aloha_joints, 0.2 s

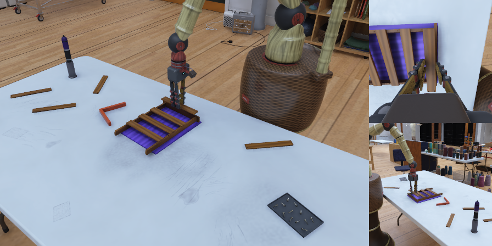R joints 5 20 38 98 1 24 56, 523 -45 82, 0 0 -100, -88 -48 0, 30. Torso joints 259. Base. Camera 941 1106 828, -29 -76 -58, -93 36 0
[0.095, 0.352, 0.661, 1.715, 0.012, 0.419, 0.970, 0.23, 0.259, 0.000, 0.000, 0.000]

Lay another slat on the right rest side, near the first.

[0.104, 0.375, 0.667, 1.698, 0.007, 0.399, 0.975, 0.19, 0.259, 0.000, 0.000, 0.000]
